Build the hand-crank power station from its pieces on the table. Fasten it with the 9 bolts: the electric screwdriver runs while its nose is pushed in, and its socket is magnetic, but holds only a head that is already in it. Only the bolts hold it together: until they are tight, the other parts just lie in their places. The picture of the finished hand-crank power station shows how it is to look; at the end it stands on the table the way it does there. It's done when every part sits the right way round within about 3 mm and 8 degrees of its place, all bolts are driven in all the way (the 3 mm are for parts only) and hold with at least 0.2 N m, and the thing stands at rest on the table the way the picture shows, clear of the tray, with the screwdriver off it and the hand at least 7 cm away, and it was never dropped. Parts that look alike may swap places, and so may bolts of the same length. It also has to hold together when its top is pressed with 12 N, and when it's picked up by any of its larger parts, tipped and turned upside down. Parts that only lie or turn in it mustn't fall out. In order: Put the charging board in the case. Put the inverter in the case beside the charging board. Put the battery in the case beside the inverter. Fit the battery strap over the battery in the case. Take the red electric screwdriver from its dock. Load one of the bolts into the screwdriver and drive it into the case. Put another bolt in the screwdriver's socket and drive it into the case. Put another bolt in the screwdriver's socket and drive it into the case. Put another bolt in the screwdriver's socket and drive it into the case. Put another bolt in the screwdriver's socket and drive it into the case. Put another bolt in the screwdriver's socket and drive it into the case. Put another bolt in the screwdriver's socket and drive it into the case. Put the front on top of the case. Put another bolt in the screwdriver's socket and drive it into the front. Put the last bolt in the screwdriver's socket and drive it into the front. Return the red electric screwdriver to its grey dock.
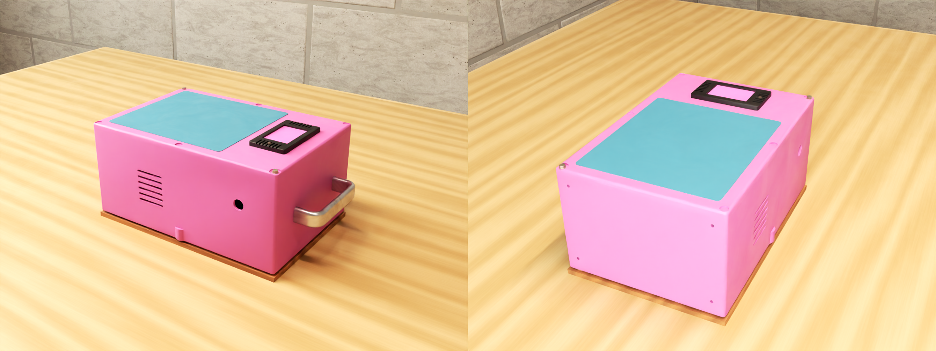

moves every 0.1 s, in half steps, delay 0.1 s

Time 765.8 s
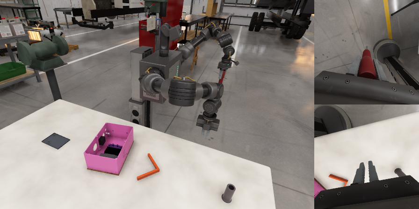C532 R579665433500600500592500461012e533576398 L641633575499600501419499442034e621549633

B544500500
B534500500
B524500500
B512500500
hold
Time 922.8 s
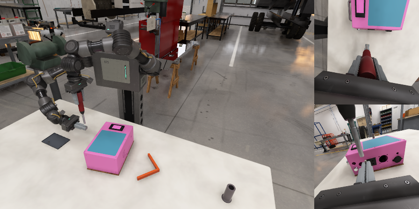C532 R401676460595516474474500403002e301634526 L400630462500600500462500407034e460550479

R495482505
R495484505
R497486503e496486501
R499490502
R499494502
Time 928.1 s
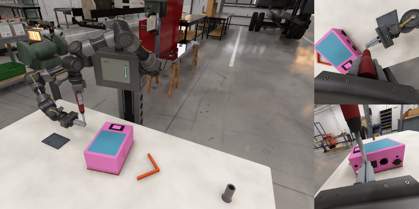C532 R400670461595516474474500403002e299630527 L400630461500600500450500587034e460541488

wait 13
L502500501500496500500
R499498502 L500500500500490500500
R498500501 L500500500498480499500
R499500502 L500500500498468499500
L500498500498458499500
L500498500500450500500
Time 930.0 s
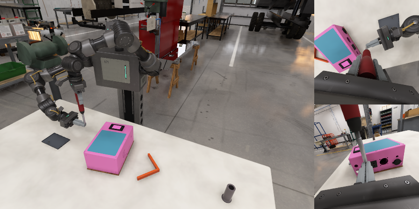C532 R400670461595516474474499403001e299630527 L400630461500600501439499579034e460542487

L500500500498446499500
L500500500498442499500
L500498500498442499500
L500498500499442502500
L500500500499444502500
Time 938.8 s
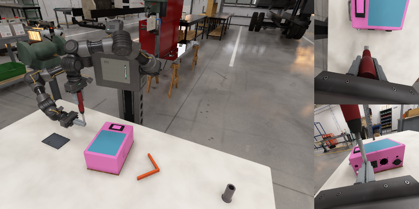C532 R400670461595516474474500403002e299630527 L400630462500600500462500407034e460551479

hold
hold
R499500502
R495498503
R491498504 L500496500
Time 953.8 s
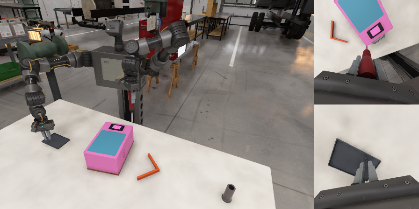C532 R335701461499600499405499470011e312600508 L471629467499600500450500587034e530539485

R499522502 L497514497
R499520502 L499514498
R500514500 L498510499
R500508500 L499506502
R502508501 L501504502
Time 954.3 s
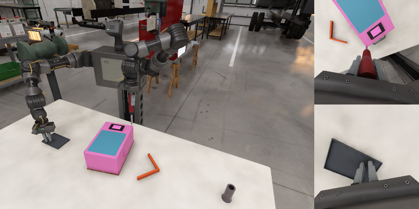C532 R335706461499600500404499471011e312603507 L471632466499600500450500587034e529540482

R502506501
R500504500 L500500500
L500502500
R500504500500500500489 L498502499
hold
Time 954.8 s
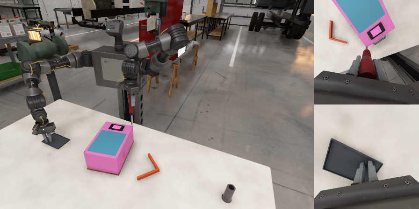C532 R335706461499600499404499471011e312603507 L471633466499600500450500587034e529541482

L500500500
hold
L502500501
R498500501 L500500500
R499496504
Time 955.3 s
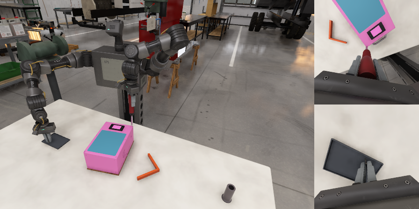C532 R336706461499600499404499471006e312603507 L471634466499600500450500587034e530541481

R499486504
R501480504e495480505 L500500500
R505482512
R508490517
R508500515
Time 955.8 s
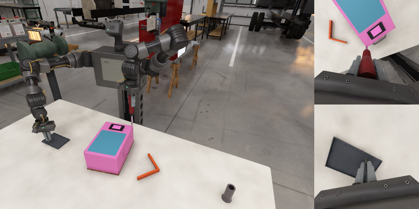C532 R336703463499600499404499471006e311601508 L471634466499600500450500587034e530542482

R507506512
R504510507
R503512503
R502512501
R502512501
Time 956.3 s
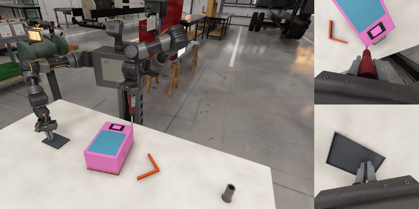C532 R337705465499600499404499471006e311602508 L471634466499600500450500587034e530542481

R500508500
R498504499498500499515
R498502499498500499504
hold
hold
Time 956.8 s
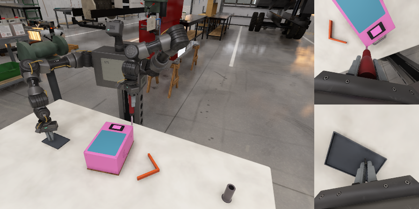C532 R337706465500600499404499471011e310603509 L471634466499600500450500587034e530542481

hold
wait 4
R500498500
R500494500
R500484500
R500474500
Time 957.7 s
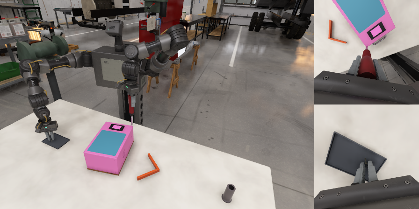C532 R337706465500600499404499471010e310602509 L471634466499600500450499587034e530542482

R502474501
R502482501
R500492500
hold
hold
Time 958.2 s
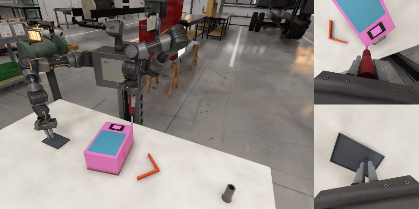C532 R338701465500600499404499471010e310599509 L471634466499600500450499587034e530542482

hold
hold
hold
hold
hold
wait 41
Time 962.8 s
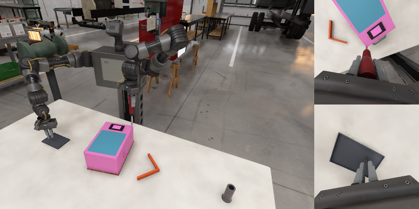C532 R337701465500600499404499471010e310599509 L471634466499600500450500587034e530542482

R500498500500510500500 L500500500
R500498500500524500500 L498502501
R501498498500546500500 L498502501
R501496496501566498500 L500502500
R502494494501590498500e500508500
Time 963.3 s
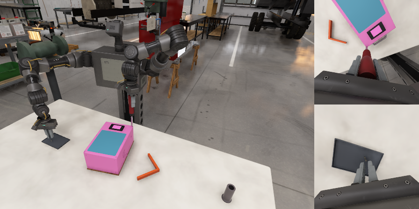C532 R338701465500600499400499494010e310600509 L471635466499600500450500587034e529542481

R502496494500608500500 L500500500
R502496494500614500500 L500500500
R502496494500614500500
R500496494500616500500 L500500500
R502496494500618500500e501514498 L498500499
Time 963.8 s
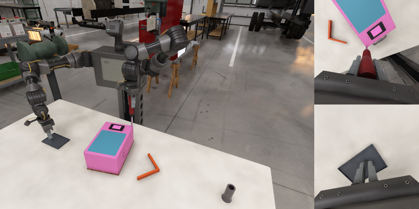C532 R338700463499600499439500579010e309604510 L471636466499600500450500587034e529542481

R501496496500618500500e503500497 L500500500e496494501
R502494494500614500500e505494495
R502494494500614500500e505494495
R502496494501618498500e505498495 Le500502500
R502494492501616498500
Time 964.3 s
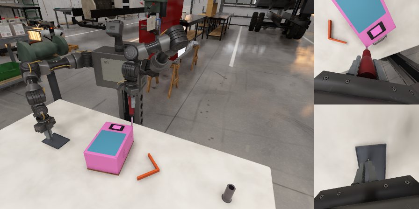C532 R339699462499600500539501592010e310605509 L471636466499600500450500587034e529542481

R502496492500608500500e506494493
R501506498500590500500
R501504496500570500500
R502508499500546500500
R502514501500522500500e505506495
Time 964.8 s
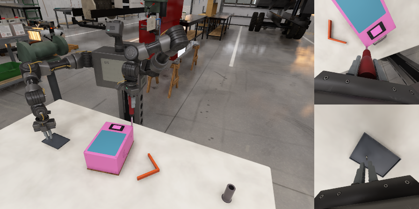C532 R339699460500600500594500535010e310606508 L471636466499600500450499587034e529542481

R502512501500508500500 Le497494497
R500510500
R499506502
hold
hold
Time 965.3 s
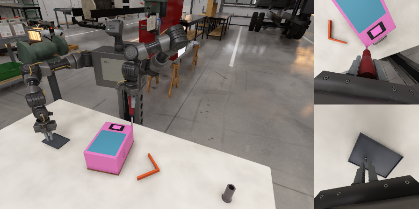C532 R339701460500600500596500529010e311608508 L471636466499600500450500587034e529542481

hold
hold
hold
R500500500
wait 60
R500504500500502500500 L499500502
R500510500500504500500 L499504502
R500516500500504500500 L499506502
R501518498500504500500 L500508500
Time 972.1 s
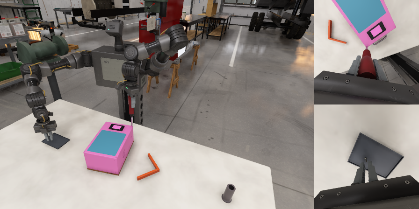C532 R339702460500600500596500528010e311609508 L471636467499600500450500587034e529542481

R501516498501504498500
R502514499501504498500 L500508500
R500510500
R500508500 L500506500
hold
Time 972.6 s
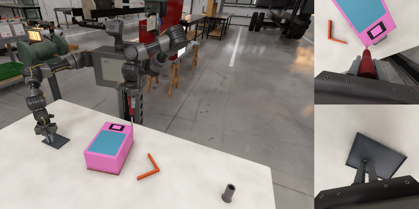C532 R340706460500600500597500524010e312611508 L471637467499600499450500587034e528542480

R500502500
hold
R498502499500500500490
L500506500
hold
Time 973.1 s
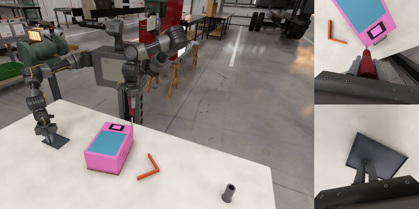C532 R340706460500600500597500524010e312612508 L471637467499600499450500587034e529542480

hold
hold
L500506500
hold
hold
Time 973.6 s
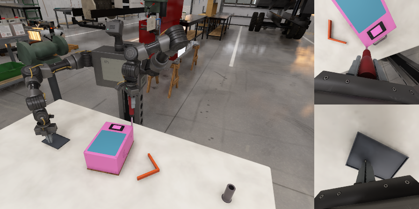C532 R339706460500600500597500524002e312612508 L471637467499600499450500587034e529542480

L499506502
hold
hold
L500506500
hold
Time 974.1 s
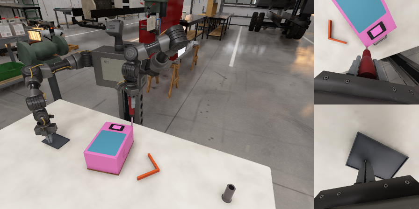C532 R339706460500600500597500524002e312612508 L471637467499600499450501586034e528542480

hold
hold
hold
hold
hold
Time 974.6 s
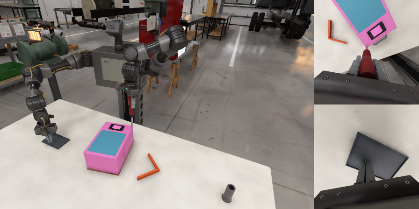C532 R339706460500600500597500524002e312612508 L471637467499600499450500586034e528542480

hold
hold
hold
hold
hold
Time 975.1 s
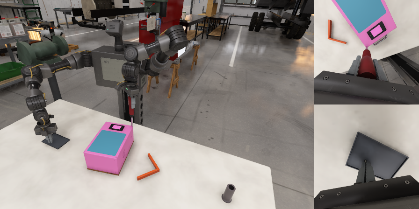C532 R339706460500600500597500524002e312612508 L471637467499600499450500586034e528542480

hold
hold
hold
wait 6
R499496502 L500506500
R499488502 L500508500
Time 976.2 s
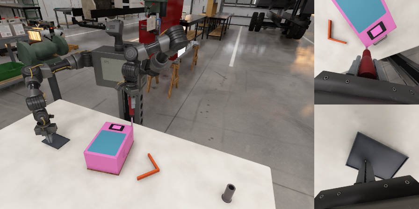C532 R339706460500600500597500524002e312612508 L471637467499600499450500587034e528542480

R500476500
R502466499500496500500
R509460498499486496500e495468505
R517464499496470491500
R530470496492446485500
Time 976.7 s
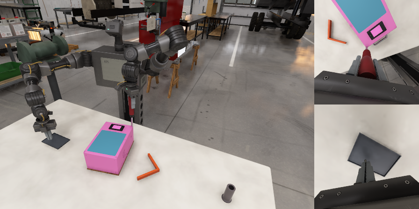C532 R340699460502600500595498531002e310607508 L471637467499600499450500587034e528542480

R543478495485426479500 L500508500
R549482495480414476500
R553486496474406474500e477496525
R554486499468402474500 Le500504500
R556484501461400475500
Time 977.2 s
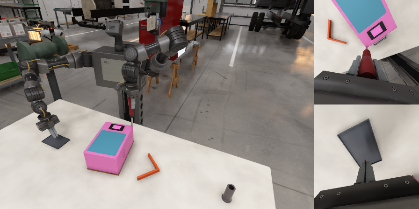C532 R352694460525597492548495587002e306604513 L471638467500600500450500587034e528543480

R556482499453400476500
R556490499446404477500
R555486497443410480500
R552484498441416481500
R552480498432418483500 L500508500
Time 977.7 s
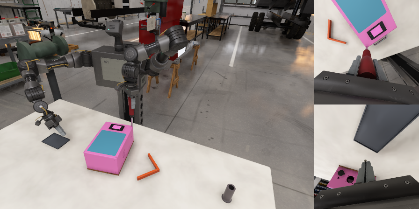C532 R366690459552584485468535588002e301606519 L471638467499600499450500586034e528542480

R554482500426420483500
R549484501423426485500e489520516 L500506500
R547486503423432487500
R551484502414434488500
R554482500408438489500
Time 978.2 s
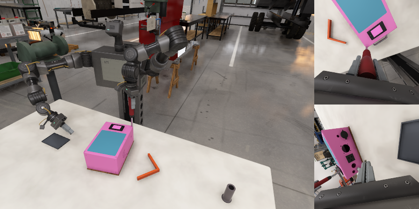C532 R379685460575563479438578512002e298611523 L471638467499600500450500586034e528543480

R554482500403442490500
R554482499401450489500e507536498
R552482500401456491500
R547482503405464492500
R545482502407470493500
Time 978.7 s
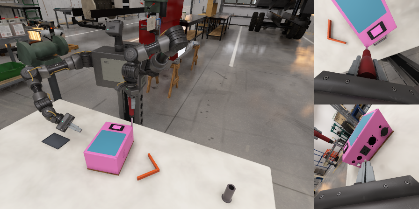C532 R393680459590535475459551424002e299620523 L471638467499600500450500586034e528543480

R541484501415476493500
R531486500437484495500
R520488502459492497500
R508490500480496498500
hold
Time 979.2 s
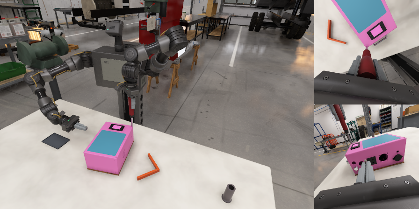C532 R401676460595516475474500403002e302628521 L471638467499600500450500586034e528543480

R498496499
hold
hold
hold
hold
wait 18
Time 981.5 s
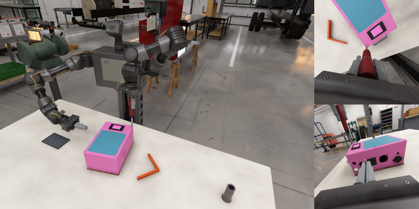C532 R401676460595516475475499403002e302628521 L471638467499600499450500587034e528543480

hold
hold
hold
hold
hold
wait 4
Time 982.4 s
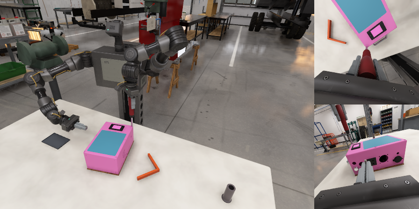C532 R401676460595516475475499403002e302628521 L471638467499600499450500587034e528543480

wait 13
L500504500
L500500500
L500494500
L500486500
L500474500
L498460499
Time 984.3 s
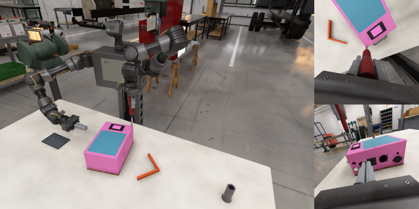C532 R401676460595516475475500403002e302628521 L471636466499600500450500587034e529542481

L491454502498492499500
L477454502500480500500
R500500500 L455466498500464500500
L435480494500446500500e436482491
L415492493502426501500
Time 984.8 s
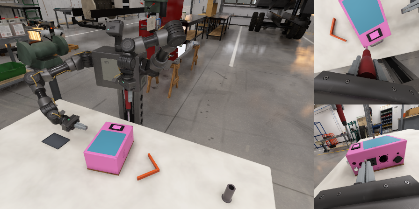C532 R401676460595516475475499403002e302628521 L465626466499600499434500575034e526538484

L403498492502412501500
L398500494500410500500e402504481
L399498497500410500500
L402498495499412502500
L402498493499410502500e407514491
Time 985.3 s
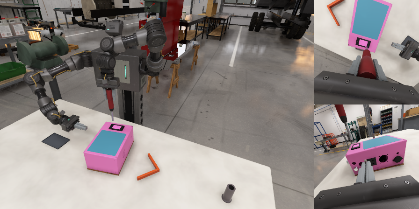C532 R401676460596516475475500403002e302628521 L440626465500600500400500508034e502537479

L397498488500406500500
L396496487500406500500
L396496492500408500500
L404496494499414502500
L416502497499424502500
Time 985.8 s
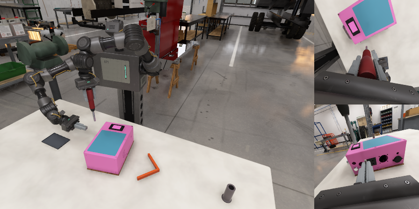C532 R401676460595516475475500403002e302627521 L413625462501600501427501431034e476543478

L432506498500436500500e427526517
L457510498498458499500
L478512498498476499500e475508509
L492512500499490502500
L499510498e499498502
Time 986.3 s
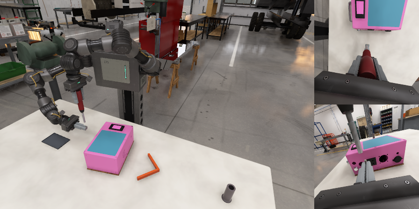C532 R401676460596516475475500403002e302627521 L400628462501600500462500407034e460549481

L501506498
L500502500
hold
L502500501
hold
